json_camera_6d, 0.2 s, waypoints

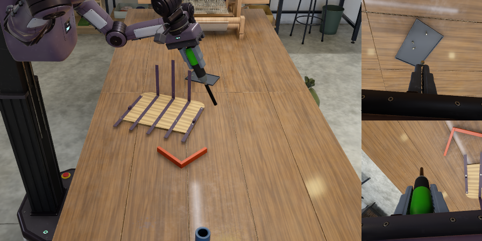R 47 -171 1144, 42 75 52, -79 1 61, 30. L 73 -329 1790, 26 73 63, -2 -65 76, 2. Base. Camera 1655, 0 -82 -57
{"right": {"position": [0.047, -0.171, 1.144], "rotation": [-0.452, 0.665, -0.595, -0.789, 0.013, 0.614], "gripper": 0.030}, "left": {"position": [0.073, -0.329, 1.790], "rotation": [-0.964, 0.216, 0.153, -0.024, -0.648, 0.761], "gripper": 0.002}, "base": [0.000, 0.000, 0.000]}

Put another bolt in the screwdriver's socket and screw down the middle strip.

{"right": {"position": [0.047, -0.172, 1.144], "rotation": [-0.451, 0.666, -0.594, -0.788, 0.015, 0.616], "gripper": 0.000}, "left": {"position": [0.066, -0.357, 1.756], "rotation": [-0.903, 0.082, 0.421, 0.250, -0.697, 0.672], "gripper": 0.000}, "base": [0.000, 0.000, 0.000]}
